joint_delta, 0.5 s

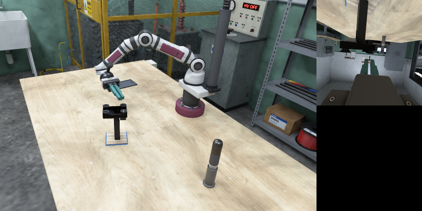R joints 27 60 74 -73 -126 -95, 440 9 196, 0 98 -19, -100 0 -1, 6. Camera 830 913 728, -48 -72 -50, -85 52 6

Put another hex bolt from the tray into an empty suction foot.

R475498531485547453497
